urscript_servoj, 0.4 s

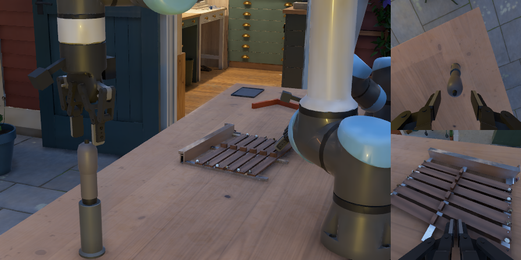R joints 56 25 139 197 115 -146, 308 1 42, 62 18 -77, 26 -97 -1, 6. L joints -42 2 105 106 90 25, 511 647 235, -1 0 -100, 92 -39 -1, 55. Camera 13 1418 513, 35 -89 -29, -93 -37 1
servoj([0.9702, 0.4312, 2.4326, 3.4328, 2.0006, -2.5564]) # right
rq_move(237) # right
servoj([-0.7357, 0.0337, 1.8263, 1.8576, 1.5670, 0.4326]) # left
rq_move(92) # left

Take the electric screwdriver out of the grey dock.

servoj([0.9701, 0.4310, 2.4323, 3.4318, 2.0005, -2.5562]) # right
rq_move(231) # right
servoj([-0.7412, 0.0624, 1.8998, 1.9626, 1.5672, 0.4275]) # left
